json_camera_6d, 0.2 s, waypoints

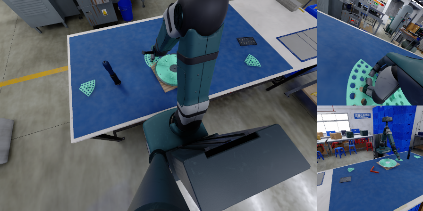R -52 -340 769, -26 31 91, 3 -94 33, 0, tips 18 38 106, 19 56 107, 6 45 63. Base. Camera 676, 0 -36 -93
{"arm": {"position": [-0.052, -0.340, 0.769], "rotation": [-0.965, -0.110, -0.239, 0.026, -0.944, 0.330], "gripper": 0.000, "thumb": [0.018, 0.038, 0.106], "index": [0.019, 0.056, 0.107], "middle": [0.006, 0.045, 0.063]}, "base": [0.000, 0.000, 0.000]}

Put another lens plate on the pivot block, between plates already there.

{"arm": {"position": [-0.010, -0.312, 0.759], "rotation": [-0.964, -0.159, -0.212, 0.083, -0.941, 0.329], "gripper": 0.000, "thumb": [0.019, 0.042, 0.104], "index": [0.019, 0.052, 0.105], "middle": [0.006, 0.045, 0.063]}, "base": [0.000, 0.000, 0.000]}
